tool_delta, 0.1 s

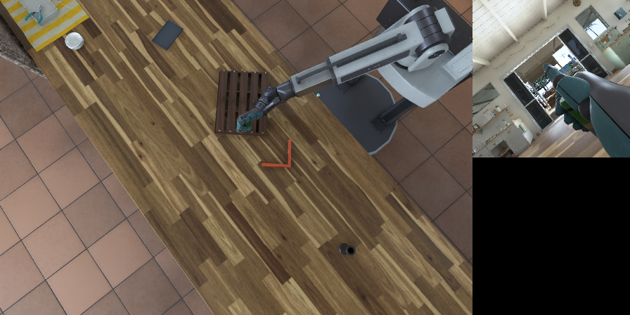R 21 1215 340, -5 -1 -100, -95 -30 5, 0, tips 66 95 79, 21 37 76, 5 33 74, -11 33 74, -28 38 74. Base. Camera 1434, -2 98 21, 100 2 0

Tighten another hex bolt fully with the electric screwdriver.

R499480511503492487500t498501500i500499493m500501492r500500493l500499498 B500500500
